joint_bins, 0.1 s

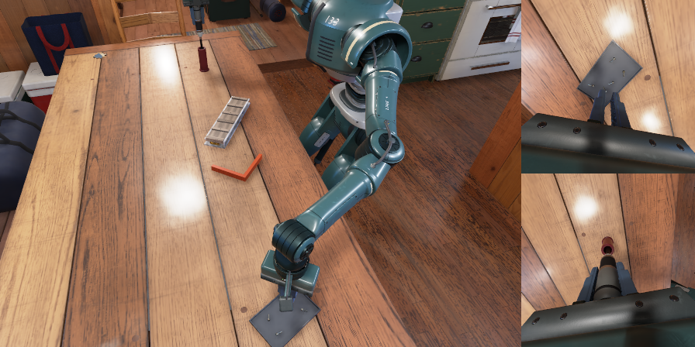R joints 112 70 -116 53 -82 91 71, 442 -628 239, 0 0 -100, -100 -1 0, 30. L joints 52 63 -40 42 -112 88 24, 435 655 93, 0 0 -100, 79 -61 0, 11. Torso joints 387. Base. Camera 584 992 822, -18 -70 -69, -97 26 0

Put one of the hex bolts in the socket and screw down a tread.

134 127 130 127 125 136 129 0 126 128 126 130 130 126 107 27 128 128 128 128
